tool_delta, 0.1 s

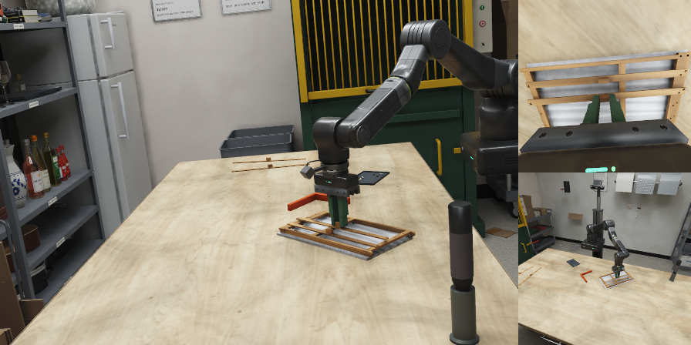R 147 506 1491, 0 100 -2, -64 2 76, 17. Base. Camera 1312, -3 24 97, 99 11 0

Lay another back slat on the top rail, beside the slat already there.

R500500503499501500498 B500500500
